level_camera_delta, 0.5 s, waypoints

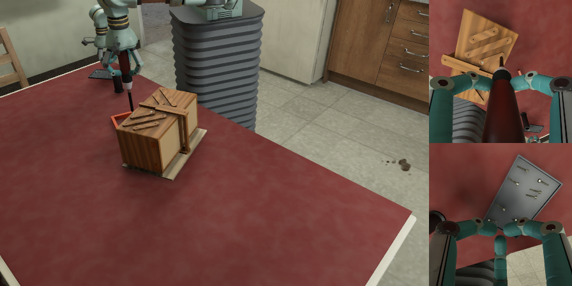R -552 761 1653, -2 99 -10, 18 11 98, 11, tips 0 -14 133, 12 7 132, -12 7 133. L -280 499 1008, 0 100 -1, -85 -1 -53, 27, tips 0 24 132, 18 -9 132, -18 -9 132. Base. Camera 835, 0 61 79, 100 1 0

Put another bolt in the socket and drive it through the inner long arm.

R500500500500500500501t500500500i499500500m500500500 L500505499499500500486t501482488i479515480m513507491 B500500499
